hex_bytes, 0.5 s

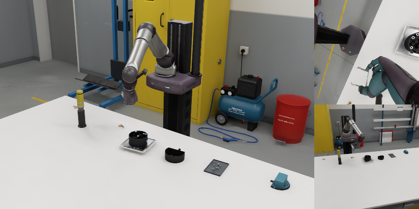R -157 703 1789, -47 40 79, 47 87 -16, 34, tips 15 12 124, 16 77 126, 6 45 62, -10 43 56, -22 42 51. Base. Camera 880, 1 38 92, 100 -1 0

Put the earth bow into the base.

72688D7309757E5C25CD8800800800800800800800800800800800800800800800800800800
